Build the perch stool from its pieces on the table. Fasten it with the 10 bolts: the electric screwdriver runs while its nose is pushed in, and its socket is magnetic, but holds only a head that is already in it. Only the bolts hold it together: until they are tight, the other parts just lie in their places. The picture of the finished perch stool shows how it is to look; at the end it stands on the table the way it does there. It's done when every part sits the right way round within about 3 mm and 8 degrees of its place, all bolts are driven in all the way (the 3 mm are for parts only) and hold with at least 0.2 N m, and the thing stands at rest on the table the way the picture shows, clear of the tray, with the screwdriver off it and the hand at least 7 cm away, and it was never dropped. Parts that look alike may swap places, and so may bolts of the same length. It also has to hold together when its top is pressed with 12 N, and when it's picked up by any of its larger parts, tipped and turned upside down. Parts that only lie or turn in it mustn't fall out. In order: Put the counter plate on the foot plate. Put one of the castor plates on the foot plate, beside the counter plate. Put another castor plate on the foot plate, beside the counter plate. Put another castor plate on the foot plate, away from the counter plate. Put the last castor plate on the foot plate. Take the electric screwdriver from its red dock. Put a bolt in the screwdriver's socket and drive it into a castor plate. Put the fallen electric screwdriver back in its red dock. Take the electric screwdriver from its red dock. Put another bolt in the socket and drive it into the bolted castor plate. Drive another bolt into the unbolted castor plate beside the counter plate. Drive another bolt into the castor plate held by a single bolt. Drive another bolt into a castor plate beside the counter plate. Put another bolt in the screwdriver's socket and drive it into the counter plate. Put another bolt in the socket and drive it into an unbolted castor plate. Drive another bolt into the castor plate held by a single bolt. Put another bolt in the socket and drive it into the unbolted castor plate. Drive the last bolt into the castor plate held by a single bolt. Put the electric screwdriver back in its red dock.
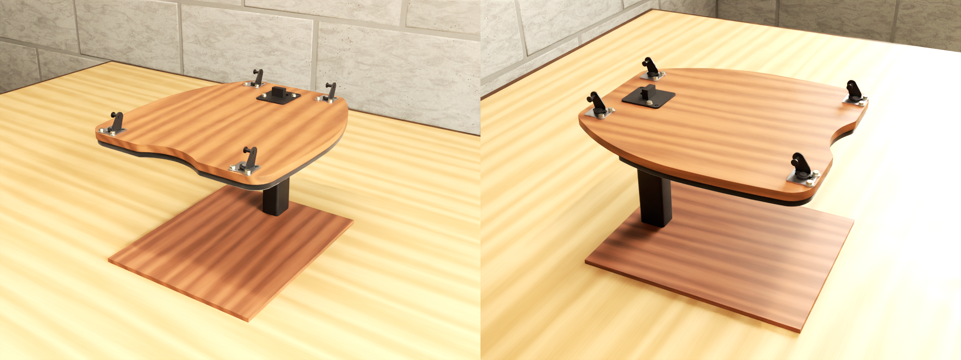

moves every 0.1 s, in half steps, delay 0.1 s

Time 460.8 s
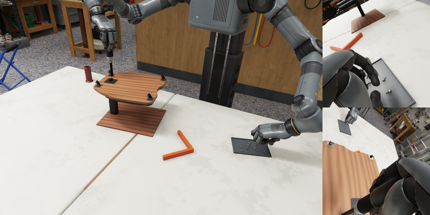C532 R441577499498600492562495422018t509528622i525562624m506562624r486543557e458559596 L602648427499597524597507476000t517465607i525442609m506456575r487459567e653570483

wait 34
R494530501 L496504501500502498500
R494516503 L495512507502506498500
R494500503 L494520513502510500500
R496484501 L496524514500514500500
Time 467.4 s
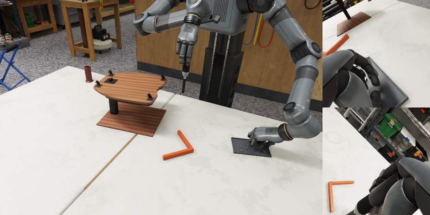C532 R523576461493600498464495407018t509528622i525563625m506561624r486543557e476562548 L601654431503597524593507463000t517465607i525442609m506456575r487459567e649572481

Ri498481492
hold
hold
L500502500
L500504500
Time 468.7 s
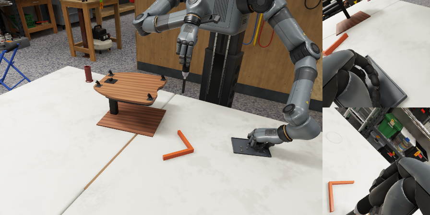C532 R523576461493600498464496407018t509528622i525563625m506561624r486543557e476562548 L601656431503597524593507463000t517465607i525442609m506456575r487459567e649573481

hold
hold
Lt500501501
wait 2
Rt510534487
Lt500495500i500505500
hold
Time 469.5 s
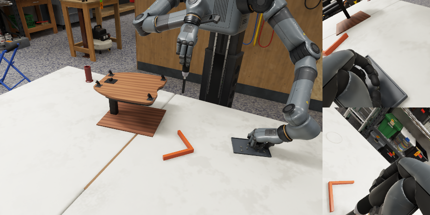C532 R523577461493600498464496407018t509528622i525563625m506561624r486543557e476562548 L601656431503597524593507463000t517465607i525442609m506456575r487459567e649573481

hold
Lt500499500i500503500
Lt500499499i500502499m500500499r500500499
Lm500500497r500500498
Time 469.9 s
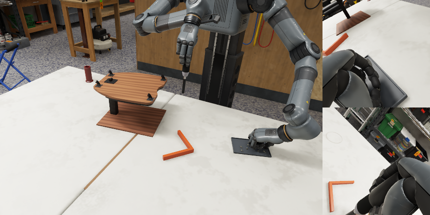C532 R523576461493600498464496407018t509528622i525563625m506561624r486543557e476562548 L601656431503597524593507463000t517462608i525446609m506456575r487459566e649573481

Ri498480492 Lr500500497
Lm500500497r500500497
Lm500500498
Lt501498499i500502499m500500498r500500498
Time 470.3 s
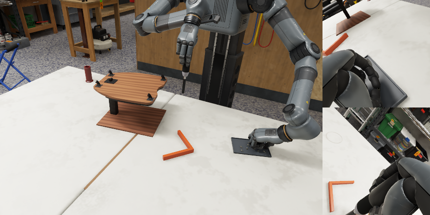C532 R523576461493600498464496407018t509527622i525563625m506561624r486543557e476562548 L601656431503597524593507463000t517462607i525446609m506456571r487459563e649573481

L500498500t501497498i500503498m500500497r500500497
L500496500t501496498m500500497
L500492500t501495498i500504498m500500497r500500497
L500490500t500497499m500500497r500499497
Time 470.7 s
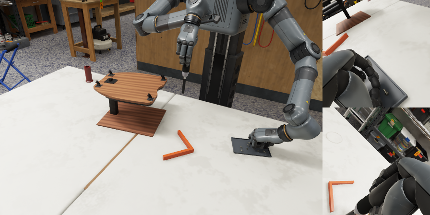C532 R523577461493600498464496407018t509527622i525563625m506561624r486543557e476562548 L601655431503597524593507463000t518460606i524448607m506456568r487459560e649573481

L500488500m500500497
L500500500i500503499m500500497r500499498
Rt509534487 Lm500499498r500499499
Lt501498499m500499498r500499499
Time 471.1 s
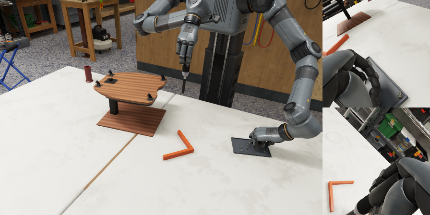C532 R523576461493600498464496407018t509527622i525563625m506561624r486543557e476562548 L601655431503597524593507463000t517460606i524449608m506456564r487458557e649573481

Lt501497499r500499499
hold
hold
L500494500
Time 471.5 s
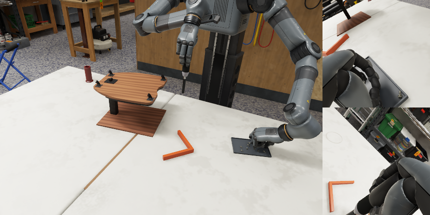C532 R523576461493600498464496407018t508528622i525562625m506561624r486543557e476562548 L601655431503597524593507463000t517460606i524449608m506455563r486457556e649573481

L499482492t501500500i500499500m500501504r500501503
L498472486t500504501i500495501m500500506r500501505
L496470485t500506501i501493501m500502508r500503508
L498474488m500501508r500502507
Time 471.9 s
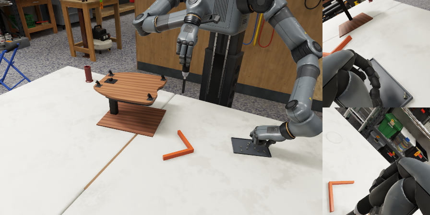C532 R523577461493600498464496407018t508528622i525562625m506561624r486543557e476562548 L601650428503597524593507463000t518462607i525445608m506456569r487459561e650571480

L499484494m500500506r500501505
Lr500500503
hold
hold
hold
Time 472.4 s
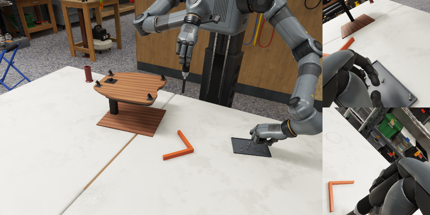C532 R523577461493600498464496407018t508528622i525563625m506561624r486543557e476562548 L601648427503597524593507463000t517466607i525442609m506456575r487460567e650570480

hold
hold
Rt510534487
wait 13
L502500500500498500500
L504498497500490500500
L507494493500482500500
L509492491500474498500
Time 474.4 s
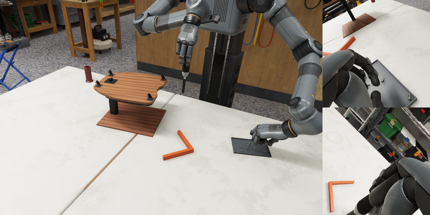C532 R523577461494600498464496407018t508528622i525563625m506561624r486543557e476562548 L601648427501597525595507468000t517466607i525442609m506456575r487460567e651570481

L511492491500466498500
L513492490500462498500
L516490488500464500500
Ri498480491 L516490488498464500500
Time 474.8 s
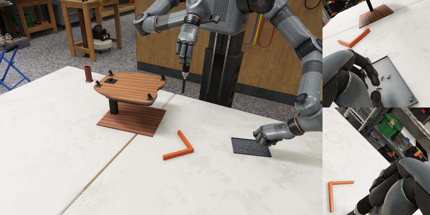C532 R523577461494600498464496407018t508528622i525563625m506561624r486543557e476562548 L604646424497597525600505493000t517466607i525442609m506456575r487460567e657569486

L514490488498464498500
L514490488500464498500
Rt511534487 L514492488500462500500
L511494489500462500500
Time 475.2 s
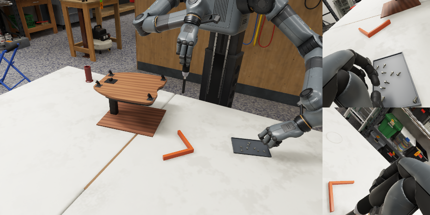C532 R523577461494600498464496407018t508528622i525562624m506561624r486543557e476562548 L607644421491597523598504522000t517466607i525442609m506456575r487460567e662568492

L511496493500464498500e521490525
L509500493500464498500
Rt509534487 L507506495500464498500
L506512497498464500500
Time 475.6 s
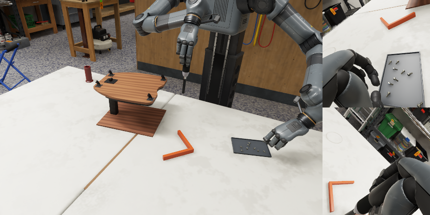C532 R523576461493600498464496407018t510527622i525563624m506561624r486543557e476562548 L609644419486597520588502548000t517466607i525442609m506456575r487460567e666567498

L504514499498464500500
L504514500500464498500
L502514502500466498500
L500512502500472498500
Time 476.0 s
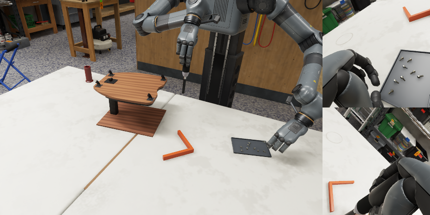C532 R523577461493600498464496407018t509527622i525563624m506561624r486543557e476562548 L610647418482597516571501570000t517466607i525442609m506456575r487460567e668568504

L500508502498482500500
Rt509534487 L500504502498492500500
L500502502
hold
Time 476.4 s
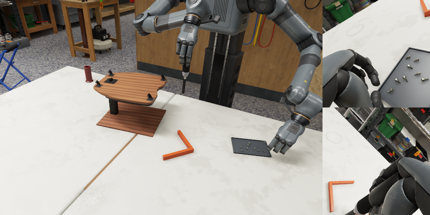C532 R523577461493600498464496407018t509527622i525563624m506561624r486543557e476562548 L610648418481597513562502578000t517466607i525442609m506456575r487460567e668569506

hold
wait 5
Rt509534487
hold
hold
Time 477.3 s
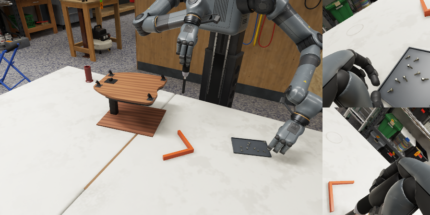C532 R523577461493600498464496407018t509527622i525562624m506561624r486543557e476562548 L610648418481597513563502578000t517466607i525442609m506456575r487460567e668569506

hold
hold
hold
hold
L494506503500496500500
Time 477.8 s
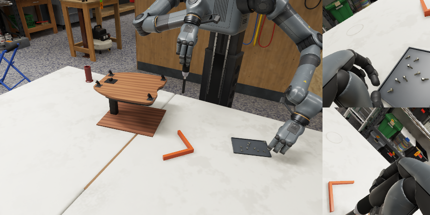C532 R523577461493600498464496407018t508528622i525562624m506561624r486543557e476562548 L610648418481597513563502578000t517466607i525442609m506456575r487460567e668569506

L487514508500492500500
Rt510534487 L483520510500492500500
L483522508500492500500
L487520506500490500500
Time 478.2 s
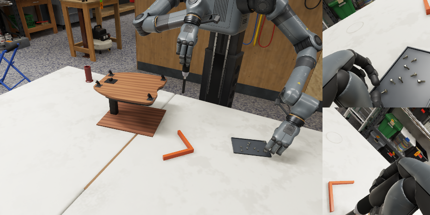C532 R523576461493600498464496407018t508528622i525562624m506561624r486543557e476562548 L606652420480597513558501582000t517466607i525442609m506456575r487460567e665573508

L496516503500490500500
L500510502
hold
hold
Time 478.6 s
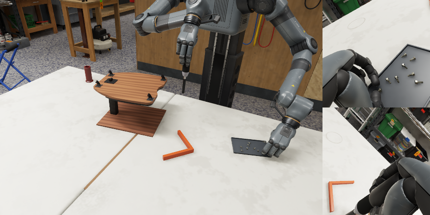C532 R523577461493600498464496407018t508528622i525562624m506561624r486543557e476562548 L606655420480597512554501584000t517466607i525442609m506456575r487460567e664575510

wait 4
L500502500
L500504500
Rt511534487 L500504502
L500504502
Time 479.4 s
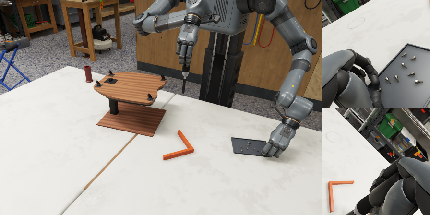C532 R523577461493600498464496407018t508528622i525562624m506561624r486543557e476562548 L606655420480597512554501584000t517466607i525442609m506456575r487460567e663575510

L502504500
L502504500
Rt509534487 L500504502
L500500502
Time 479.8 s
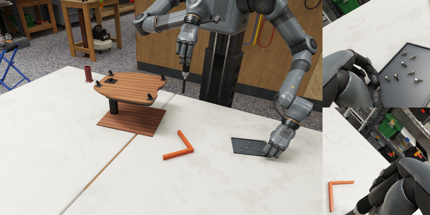C532 R523576461493600498464496407018t509527622i525563624m506561624r486543557e476562548 L606656420480597512554501584000t518465607i525442609m506456575r487460567e663575510

L500498500
hold
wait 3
Lt500498500i500502500
Lt500495500i500505500
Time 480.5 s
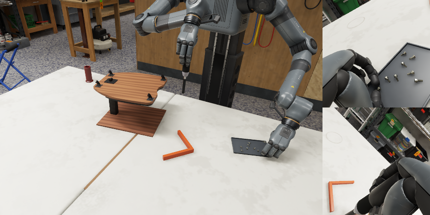C532 R523577461493600498464496407018t509527622i525563624m506561624r486543557e476562548 L606656420480597512554501584000t518465607i525442609m506456575r487460567e663575510

hold
Lt500496500i500505500
Lt500501500i500501500
Lt500499499i500502499m500500499r500500499
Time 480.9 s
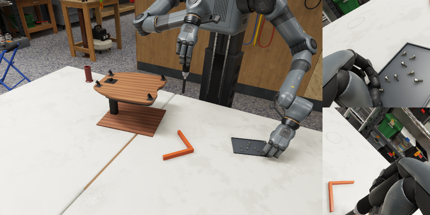C532 R523577461493600498464496407018t509527622i525563624m506561624r486543557e476562548 L606656420480597512554501584000t518461608i524447609m506456575r487460567e663575510

Li500502499m500500497r500500497
hold
Lm500500497r500500497
Lm500500498r500499498
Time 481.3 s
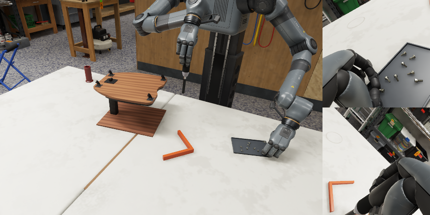C532 R523577461493600498464496407018t509527622i525563624m506561624r486543557e476562548 L606656420480597512554501584000t518461607i524448608m506456571r487460563e663575510

Lt500497499i500502499m500500497r500499498
L500498502t501496499i500503498m500500497r500500497
L500494502m500500497r500500497
L500492500i500503498m500500497
L500490500m500500497r500499497
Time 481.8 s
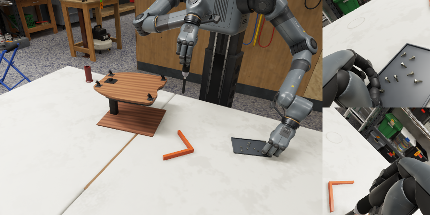C532 R523577461493600498464496407018t509527622i525563624m506561624r486543557e476562548 L606655420480597512554501584000t518460607i524449608m506456568r487459560e664575510

L500486502m500500497
Rt509534487 L500484502m500500497r500499498
L500482500m500499498r500499498
L500486500
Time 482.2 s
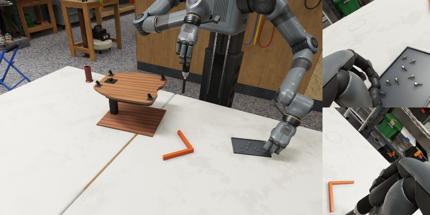C532 R523577461493600498464496407018t508528622i525562624m506561624r486543557e476562548 L606652420480597512554501584000t518460607i524449608m506456564r487458557e665574511

L500494500r500499499
hold
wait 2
L502498500
L506492497t500499499i500501499m500501502r500501502
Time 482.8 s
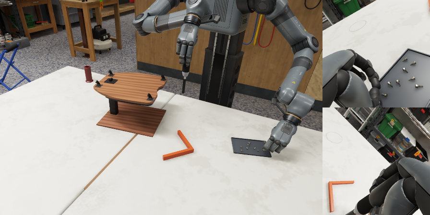C532 R523577461493600498464496407018t508528622i525562624m506561624r486543557e476562548 L606651420480597512554501584000t518460607i524449608m506455564r486457556e665574511

L513488494t500503500i500496500m500500506r500502506
L515486494t500506501i501493501m500501510r500502506
L515488494r500501505
L509492495m500500505r500501506
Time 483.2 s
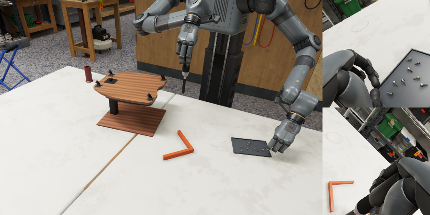C532 R523577461493600498464496407018t508528622i525562624m506561624r486543557e476562548 L609648419480597512554501584000t518464607i525443609m506456572r487459562e667571510

Lm500500503
Rt510534487
Lm500500501
hold
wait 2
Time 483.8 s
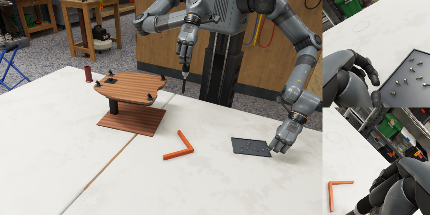C532 R523577461493600498464496407018t508528622i525562624m506561624r486543557e476562548 L609648418480597512554501584000t517466608i525442609m506456575r487460567e667571510

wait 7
L500496502
L501484504498498498500
L503468510497498496500
Rt511534487 L503454523495498491500
L504446533494496487500
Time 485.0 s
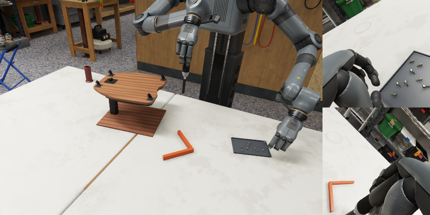C532 R523577461493600498464496407018t508528622i525562624m506561624r486543557e476562548 L609643420482598510553501585000t517466608i525442609m506456575r487460567e669569514

L503442539494496487500
L503442537494496487500
Rt509534487 L504452533494496487500
L503462527494498487500
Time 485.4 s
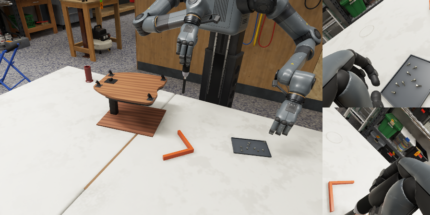C532 R523576461493600498464496407018t510527622i525563624m506561624r486543557e476562548 L611631428492600504551501586000t517466608i525442609m506456575r487460567e672567524

L503468521495498489500
L502476514497498492500
L501488508
hold
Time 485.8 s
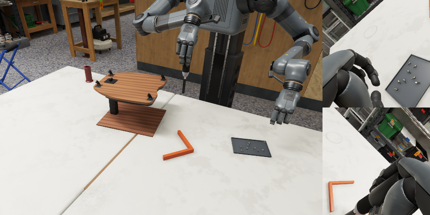C532 R523576461493600498464496407018t509527622i525563624m506561624r486543557e476562548 L612625432499600500549500587000t517466608i525442609m506456575r487460567e672566528

hold
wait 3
Rt509534487
hold
hold
